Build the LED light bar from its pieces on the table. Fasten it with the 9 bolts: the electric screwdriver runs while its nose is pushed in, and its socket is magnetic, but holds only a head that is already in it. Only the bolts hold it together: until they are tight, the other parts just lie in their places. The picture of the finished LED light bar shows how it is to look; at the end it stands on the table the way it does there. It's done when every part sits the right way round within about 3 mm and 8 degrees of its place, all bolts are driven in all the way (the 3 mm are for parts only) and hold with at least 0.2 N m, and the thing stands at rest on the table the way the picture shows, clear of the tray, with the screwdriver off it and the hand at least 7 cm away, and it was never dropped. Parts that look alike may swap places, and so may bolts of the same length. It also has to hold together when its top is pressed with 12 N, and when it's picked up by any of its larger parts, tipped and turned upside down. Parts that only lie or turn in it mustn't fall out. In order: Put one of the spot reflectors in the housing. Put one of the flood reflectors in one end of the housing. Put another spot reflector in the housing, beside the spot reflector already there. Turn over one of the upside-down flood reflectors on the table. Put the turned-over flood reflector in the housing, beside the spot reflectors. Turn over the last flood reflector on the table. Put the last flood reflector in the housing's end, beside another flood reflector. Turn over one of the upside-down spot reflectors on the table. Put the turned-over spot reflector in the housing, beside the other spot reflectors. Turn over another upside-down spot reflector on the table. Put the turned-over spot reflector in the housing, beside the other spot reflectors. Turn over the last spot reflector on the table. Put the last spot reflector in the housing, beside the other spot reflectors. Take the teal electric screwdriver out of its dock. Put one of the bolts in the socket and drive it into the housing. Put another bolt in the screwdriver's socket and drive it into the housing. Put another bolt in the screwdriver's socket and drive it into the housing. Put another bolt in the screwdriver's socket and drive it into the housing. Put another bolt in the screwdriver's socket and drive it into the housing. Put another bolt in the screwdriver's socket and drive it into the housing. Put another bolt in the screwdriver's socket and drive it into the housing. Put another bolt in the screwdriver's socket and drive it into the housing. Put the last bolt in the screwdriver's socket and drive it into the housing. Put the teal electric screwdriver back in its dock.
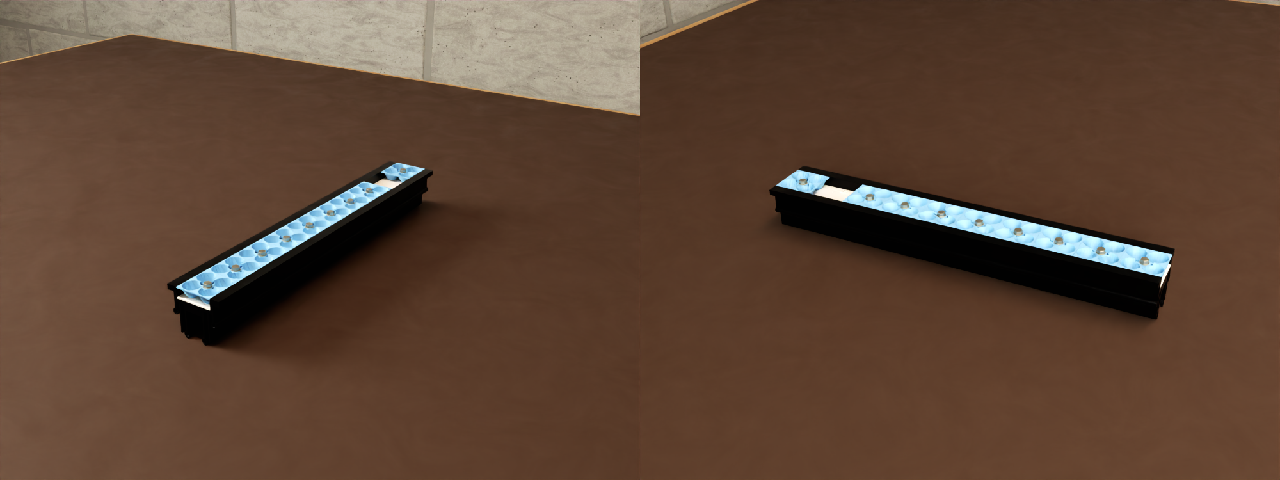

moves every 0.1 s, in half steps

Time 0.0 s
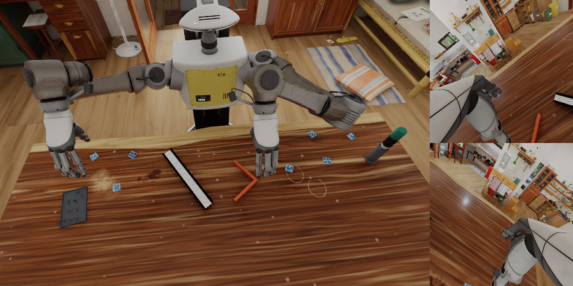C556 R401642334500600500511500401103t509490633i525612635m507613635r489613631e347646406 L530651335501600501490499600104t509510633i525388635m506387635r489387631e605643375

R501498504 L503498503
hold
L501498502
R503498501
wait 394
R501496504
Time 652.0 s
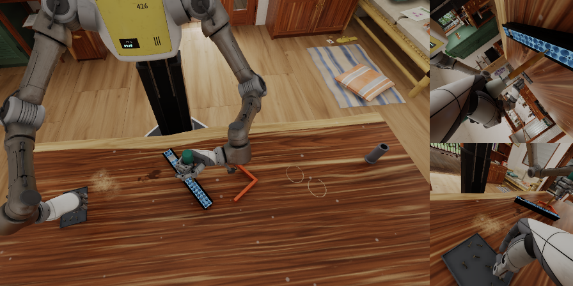C556 R364709316484598511579506561000t518540623i519562624m507547580r489543571e334641375 L465672327437504422577495437000t522437616i521460574m506461574r490465568e538669433

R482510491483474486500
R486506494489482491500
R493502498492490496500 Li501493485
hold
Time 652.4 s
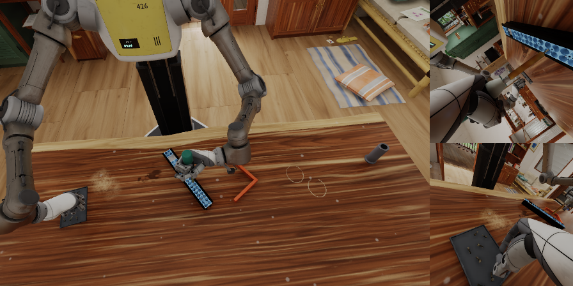C556 R362710314488599502572507569000t518540623i519562624m507547580r489543571e332641376 L465672326437504422577495437000t522437616i522460574m506461573r490465568e538669433

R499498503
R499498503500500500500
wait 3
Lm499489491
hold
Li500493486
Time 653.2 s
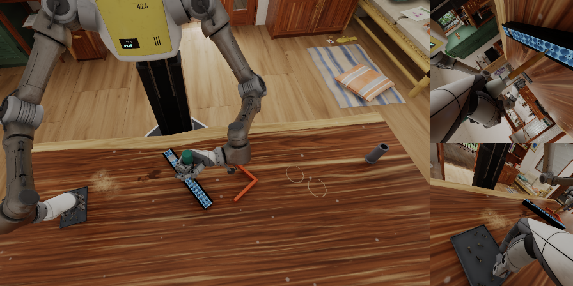C556 R362710314488599502572507569000t518540623i519562624m507547580r489543571e332641376 L465672326437504422577495437000t522437616i522460574m506461574r490465568e538669433

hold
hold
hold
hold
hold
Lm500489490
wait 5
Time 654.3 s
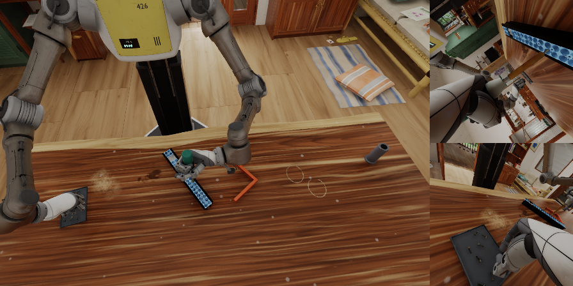C556 R362710314488599502572507569000t518540623i519562624m507547580r489543571e332641376 L465672326437504422577495437000t522437616i521460574m506461573r490465568e538669433

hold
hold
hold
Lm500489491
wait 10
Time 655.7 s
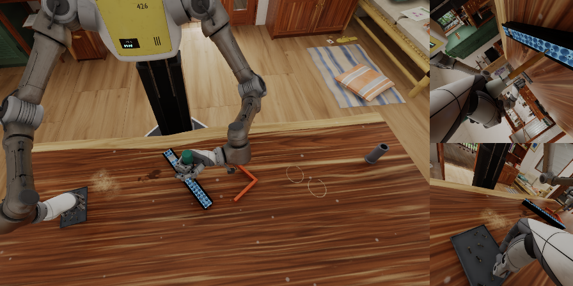C556 R362710314488599502572507569000t518540623i519562624m507547580r489543571e332641376 L465672326437504422577495437000t522437616i521460574m506461574r490465568e538669433

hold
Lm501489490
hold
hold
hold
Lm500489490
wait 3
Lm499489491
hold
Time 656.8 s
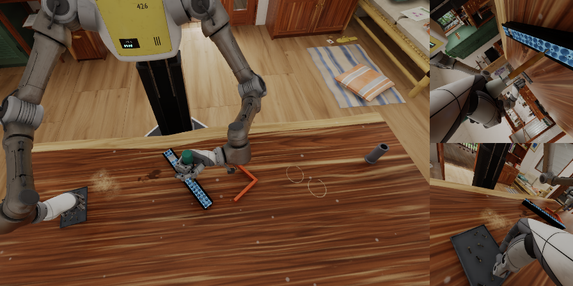C556 R362710314488599502572507569000t518540623i519562624m507547580r489543571e332641376 L465672326437504422577495437000t522437616i521460574m506461574r490465568e538669433

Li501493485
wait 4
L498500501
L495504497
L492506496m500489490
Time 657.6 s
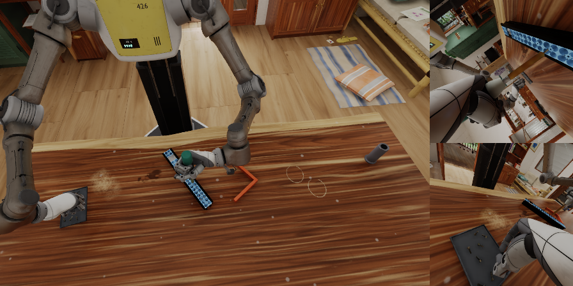C556 R362710314488599502572507569000t518540623i519562624m507547580r489543571e332641376 L464673326437504422577495437000t522437616i522460574m506461574r490465568e537669433

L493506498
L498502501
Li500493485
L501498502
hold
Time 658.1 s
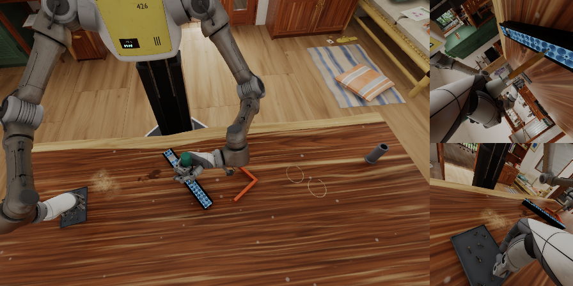C556 R362710314488599502572507569000t518540623i519562624m507547580r489543571e332641376 L464674325437504422577495437000t522437616i521460574m506461573r490465568e536670432

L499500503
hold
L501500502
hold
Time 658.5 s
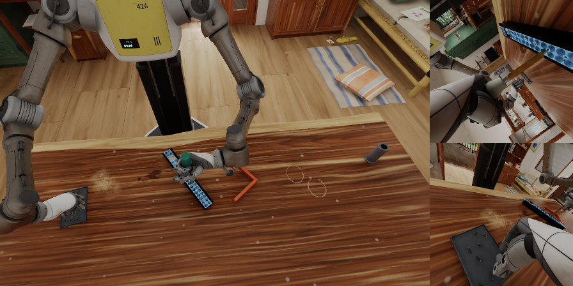C556 R362710314488599502572507569000t518540623i519562624m507547580r489543571e332641376 L463674325437504422577495437000t522437616i521460574m506461573r490465568e536670432

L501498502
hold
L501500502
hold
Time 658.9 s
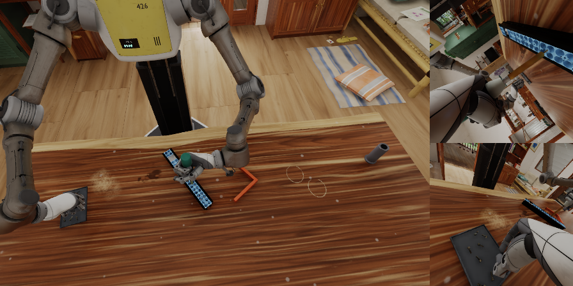C556 R362710314488599502572507569000t518540623i519562624m507547580r489543571e332641376 L464675325437504422577495437000t522437616i521460574m506461573r490465568e536670432

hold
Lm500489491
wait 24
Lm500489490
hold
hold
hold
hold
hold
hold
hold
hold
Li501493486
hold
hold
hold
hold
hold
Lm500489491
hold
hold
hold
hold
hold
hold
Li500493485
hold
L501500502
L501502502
